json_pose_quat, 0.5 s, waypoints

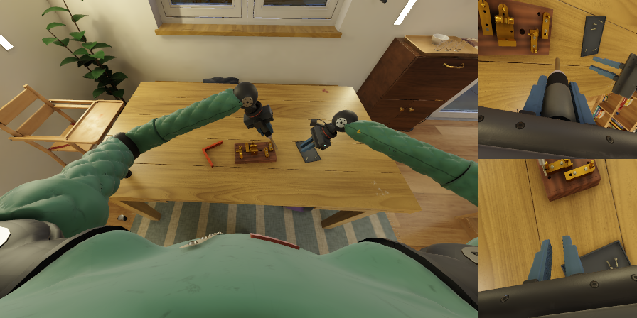R 620 -301 122, -1 48 -88, 100 2 0, 17. L 618 -101 232, 1 -49 -87, 0 -87 49, 31. Camera 130 0 762, 54 3 -84, 4 -100 0
{"right": {"position": [0.620, -0.301, 0.122], "rotation": [0.178, -0.679, -0.691, -0.175], "gripper": 0.017}, "left": {"position": [0.618, -0.101, 0.232], "rotation": [0.251, 0.968, 0.003, 0.004], "gripper": 0.031}}

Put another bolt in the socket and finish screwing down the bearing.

{"right": {"position": [0.713, -0.353, 0.073], "rotation": [0.035, -0.687, -0.725, -0.029], "gripper": 0.024}, "left": {"position": [0.687, -0.055, 0.224], "rotation": [0.007, 1.000, 0.002, -0.001], "gripper": 0.021}}
